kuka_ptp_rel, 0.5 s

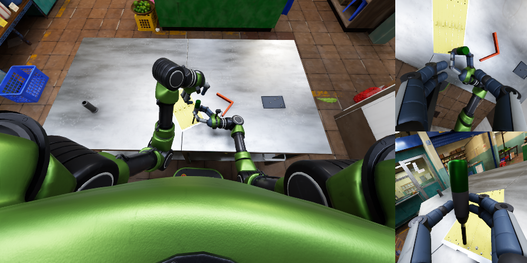R joints -4 -2 79 102 -97 3, 484 31 880, 50 87 3, 82 -46 -33, 23, tips 0 -20 144, 12 20 146, -12 20 146. L joints -21 13 137 24 -104 155, 463 31 1048, 18 -6 -98, 50 -85 15, 50, tips 0 34 145, 12 -33 147, -12 -33 147. Torso joints 597. Base. Camera 89 3 1577, 36 2 -93, 6 -100 0

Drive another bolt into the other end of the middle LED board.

R: PTP_REL {A1 0.56, A2 0.10, A3 0.95, A4 0.45, A5 0.24, A6 1.94}
R: GRIP(8.4)
L: PTP_REL {A1 -0.02, A2 -0.05, A3 0.11, A4 -0.01, A5 -0.03, A6 0.02}
L: GRIP(49.9)
